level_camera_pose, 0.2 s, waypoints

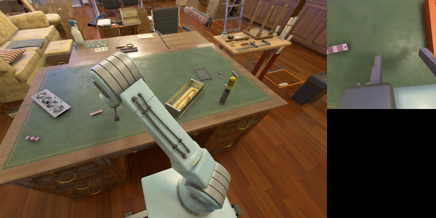R -291 605 534, -23 87 43, 87 -1 49, 72. Base. Camera 1413, 0 76 65, 100 0 0
R427651384477587543587499549072 B500500500

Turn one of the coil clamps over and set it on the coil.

R427651383477587543588500548072 B501547501
